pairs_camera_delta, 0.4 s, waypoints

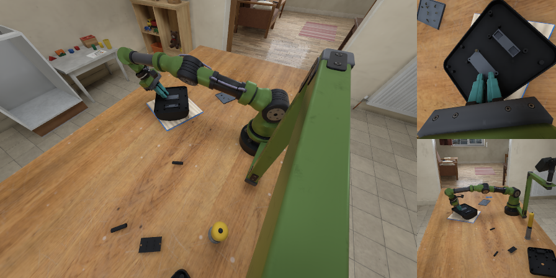R -233 -237 737, 45 47 76, -38 87 -31, 11. Camera 537, 0 -59 -81

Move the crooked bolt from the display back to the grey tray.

grip=-11
